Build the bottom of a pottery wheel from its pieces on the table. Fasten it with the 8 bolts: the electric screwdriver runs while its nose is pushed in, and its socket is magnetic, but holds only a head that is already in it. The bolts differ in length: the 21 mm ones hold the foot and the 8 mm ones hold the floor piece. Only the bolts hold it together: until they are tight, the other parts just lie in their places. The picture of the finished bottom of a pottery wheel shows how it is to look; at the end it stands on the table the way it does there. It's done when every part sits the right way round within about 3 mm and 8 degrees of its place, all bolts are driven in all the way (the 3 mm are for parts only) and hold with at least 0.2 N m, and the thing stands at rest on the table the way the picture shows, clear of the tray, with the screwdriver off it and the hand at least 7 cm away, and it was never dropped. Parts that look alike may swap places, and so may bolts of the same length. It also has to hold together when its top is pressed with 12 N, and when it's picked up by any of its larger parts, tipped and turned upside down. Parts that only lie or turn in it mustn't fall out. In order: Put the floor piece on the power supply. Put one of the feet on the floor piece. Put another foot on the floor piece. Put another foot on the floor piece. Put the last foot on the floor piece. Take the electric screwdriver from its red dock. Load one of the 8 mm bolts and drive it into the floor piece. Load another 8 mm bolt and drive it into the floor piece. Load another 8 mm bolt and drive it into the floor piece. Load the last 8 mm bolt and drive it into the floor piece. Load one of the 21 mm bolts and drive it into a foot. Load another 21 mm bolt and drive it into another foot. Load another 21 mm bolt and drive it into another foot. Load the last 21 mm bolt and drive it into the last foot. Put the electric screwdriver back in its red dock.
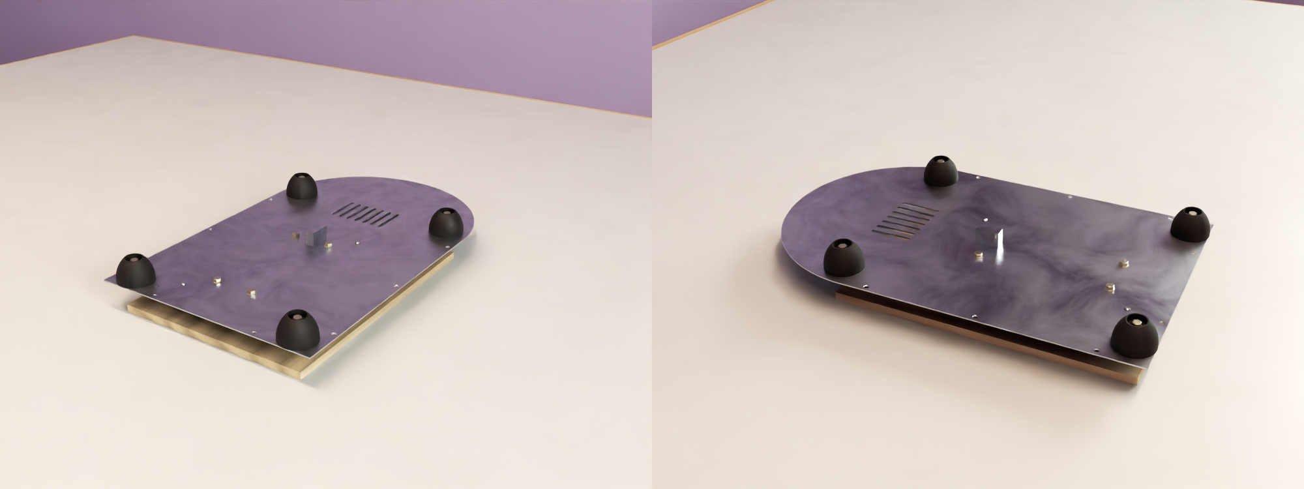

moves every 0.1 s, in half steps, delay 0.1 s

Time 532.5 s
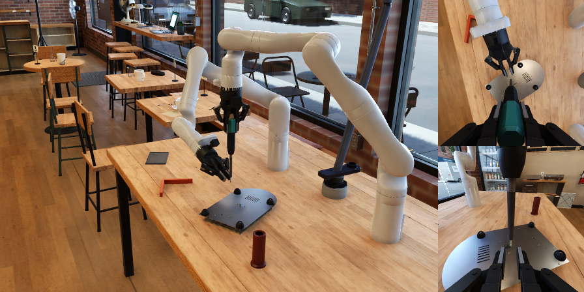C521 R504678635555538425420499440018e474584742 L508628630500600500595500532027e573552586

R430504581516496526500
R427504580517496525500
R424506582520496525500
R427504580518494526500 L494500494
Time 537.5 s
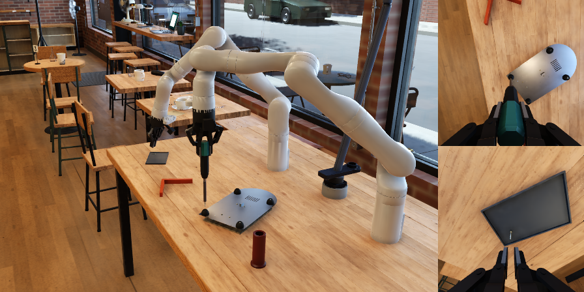C521 R417693765476596513457501410010e494561748 L485640604500600500595500532027e557566576

hold
L500500500
L500506500
L502512499
L502512499
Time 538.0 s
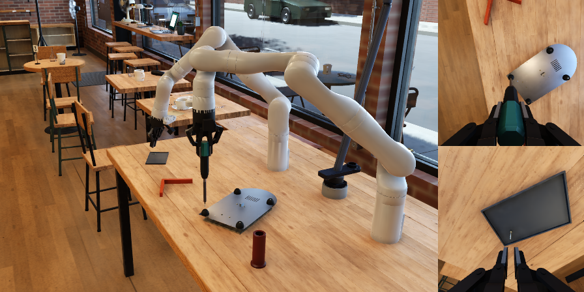C521 R417693765476596513457501410010e494561748 L485641604500600500595500532027e557566576

L500508500
L498504501
hold
L500502500
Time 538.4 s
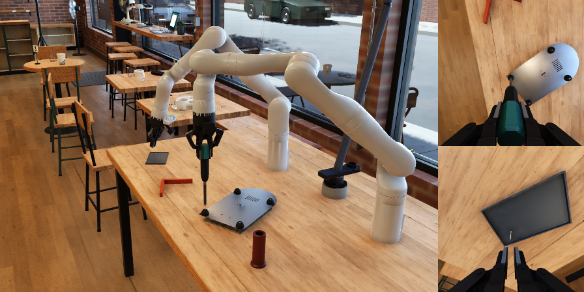C521 R417693765476596513457501410010e494561748 L485643604500600500595500532027e558566576

hold
L500500500
L500500500
hold
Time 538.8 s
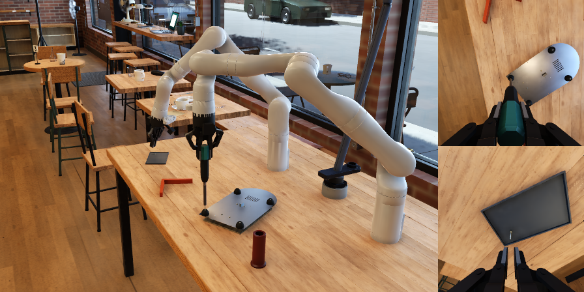C521 R417693765476596513457501410010e494561748 L485644604500600500595500532027e557566576

L500500500
L500500500
L500502500
L500502500
hold
